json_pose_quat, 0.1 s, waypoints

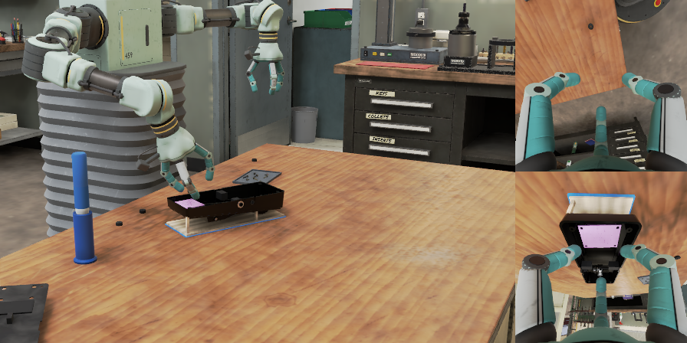R 552 -404 102, 21 37 -90, -54 81 21, 66, tips 0 -41 146, 35 20 146, -35 21 146. L 378 327 220, 0 0 -100, -98 -22 0, 70, tips 0 43 147, 37 -22 146, -37 -21 147. Base. Camera 1443 -1809 576, -44 86 -26, 89 46 0
{"right": {"position": [0.552, -0.404, 0.102], "rotation": [0.155, -0.263, 0.940, 0.154], "gripper": 0.066, "thumb": [0.000, -0.041, 0.146], "index": [0.035, 0.020, 0.146], "middle": [-0.035, 0.021, 0.146]}, "left": {"position": [0.378, 0.327, 0.220], "rotation": [0.000, -0.780, 0.626, -0.001], "gripper": 0.070, "thumb": [0.000, 0.043, 0.147], "index": [0.037, -0.022, 0.146], "middle": [-0.037, -0.021, 0.147]}, "base": [0.000, 0.000, 0.000]}

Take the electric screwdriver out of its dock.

{"right": {"rotation": [0.155, -0.263, 0.940, 0.155], "thumb": [0.000, -0.042, 0.146], "index": [0.036, 0.020, 0.146], "middle": [-0.035, 0.020, 0.146]}, "left": {"rotation": [-0.006, -0.780, 0.626, -0.003], "gripper": 0.069, "index": [0.037, -0.021, 0.147]}}
